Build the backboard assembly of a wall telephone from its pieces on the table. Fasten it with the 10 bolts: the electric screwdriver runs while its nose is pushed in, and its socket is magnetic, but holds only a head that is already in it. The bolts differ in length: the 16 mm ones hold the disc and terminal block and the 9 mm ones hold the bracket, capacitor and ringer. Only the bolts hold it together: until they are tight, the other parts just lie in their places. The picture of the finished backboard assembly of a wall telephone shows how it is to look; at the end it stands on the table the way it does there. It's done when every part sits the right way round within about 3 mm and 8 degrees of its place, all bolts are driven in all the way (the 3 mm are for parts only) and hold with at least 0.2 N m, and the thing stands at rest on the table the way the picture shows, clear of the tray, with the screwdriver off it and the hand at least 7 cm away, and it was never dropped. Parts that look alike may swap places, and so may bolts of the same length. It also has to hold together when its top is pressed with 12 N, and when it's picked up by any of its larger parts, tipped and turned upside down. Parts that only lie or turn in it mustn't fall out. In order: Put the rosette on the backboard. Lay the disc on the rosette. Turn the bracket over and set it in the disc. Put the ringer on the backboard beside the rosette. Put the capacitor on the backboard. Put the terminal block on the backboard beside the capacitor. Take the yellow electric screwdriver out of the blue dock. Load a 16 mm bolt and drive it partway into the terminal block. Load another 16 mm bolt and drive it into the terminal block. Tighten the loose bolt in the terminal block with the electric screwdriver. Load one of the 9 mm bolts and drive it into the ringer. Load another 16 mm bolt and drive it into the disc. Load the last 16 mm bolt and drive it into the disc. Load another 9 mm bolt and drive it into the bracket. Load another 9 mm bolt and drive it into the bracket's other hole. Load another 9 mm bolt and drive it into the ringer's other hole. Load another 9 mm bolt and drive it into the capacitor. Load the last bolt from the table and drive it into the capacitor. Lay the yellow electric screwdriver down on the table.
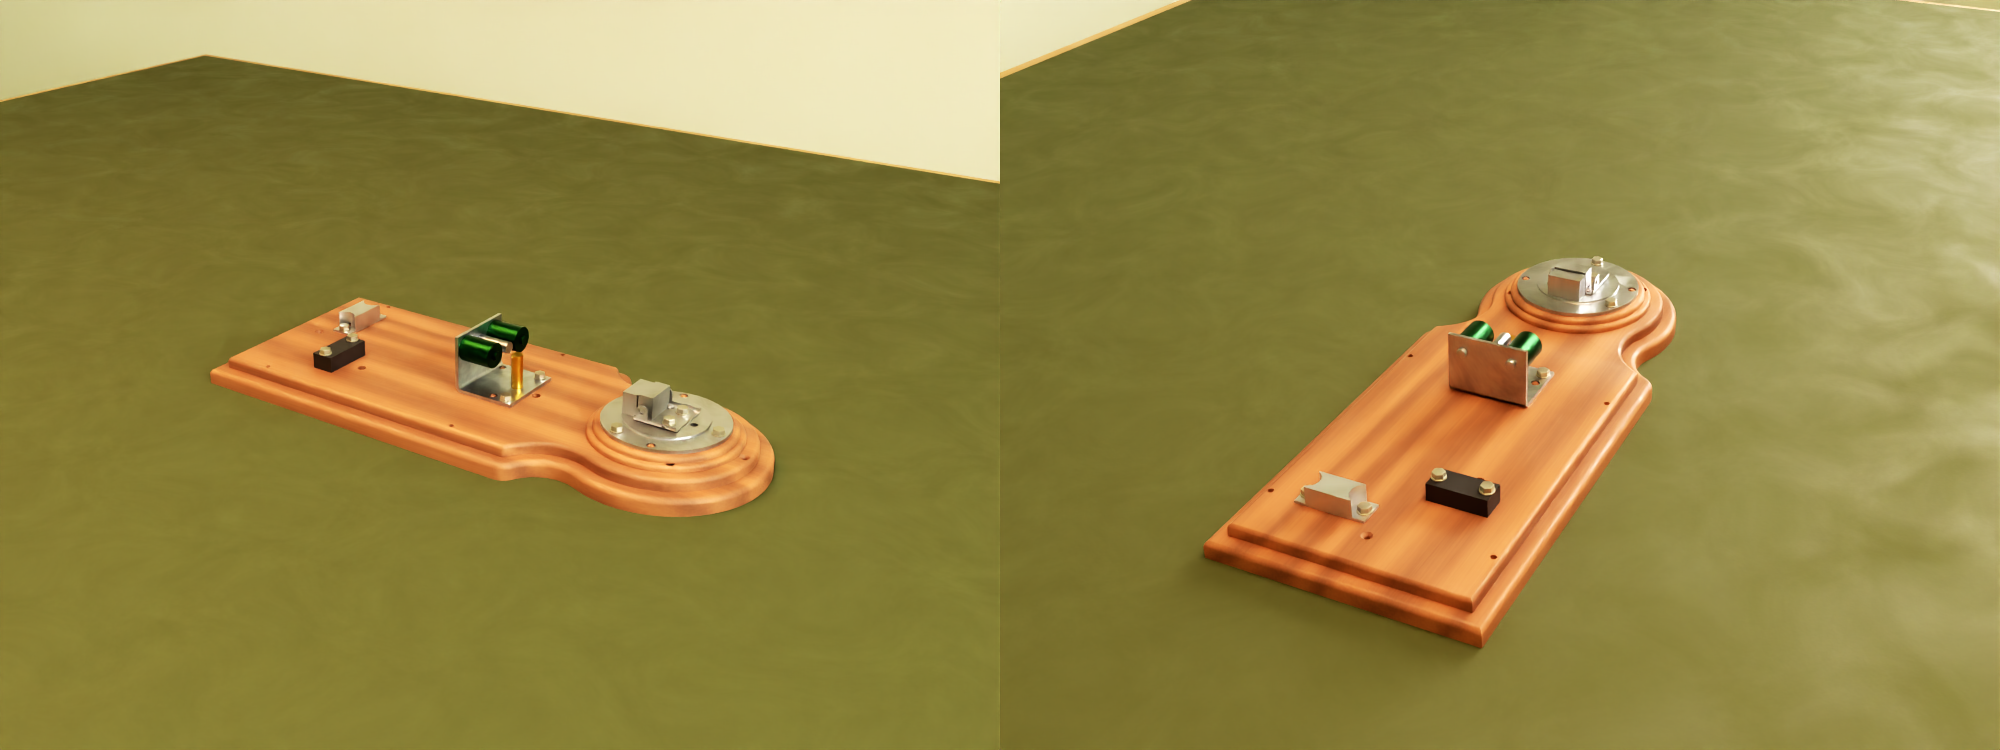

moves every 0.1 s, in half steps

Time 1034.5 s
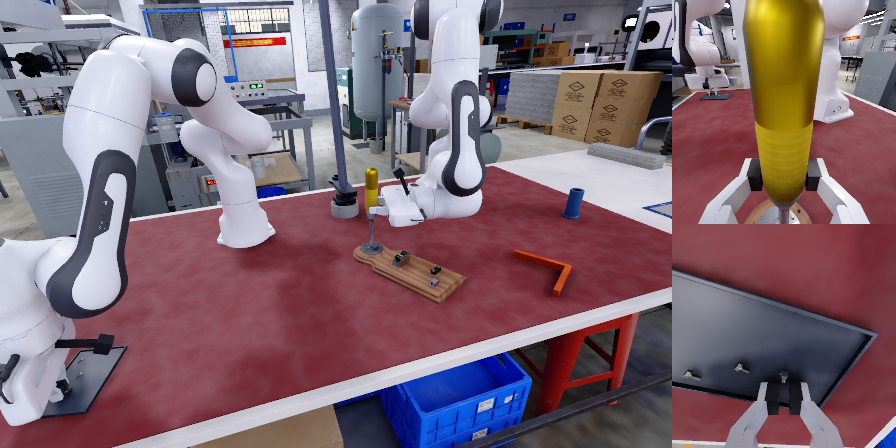C526 R368628355500600500536500407008e413500431 L516591463400499499499500600034e576479503

R500504500
R500502500
R500502500
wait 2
R498500500
R500500500500500500492
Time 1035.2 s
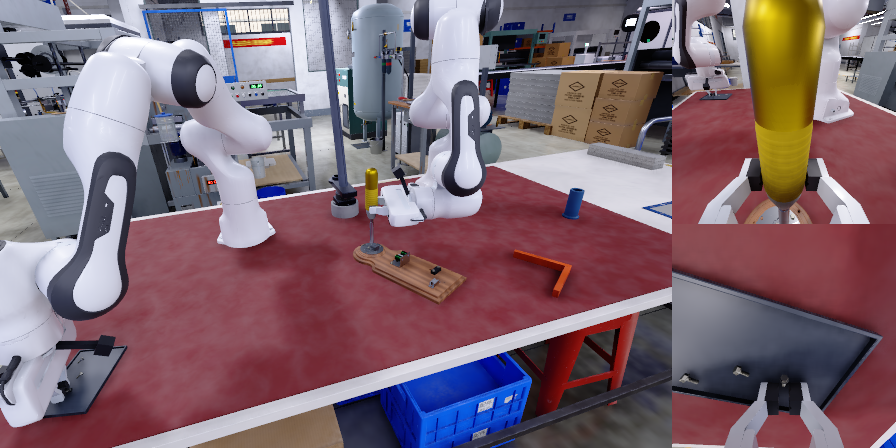C526 R368628355500600500536500407008e413501430 L516591463400499499499500600034e576479503

hold
hold
hold
hold
hold
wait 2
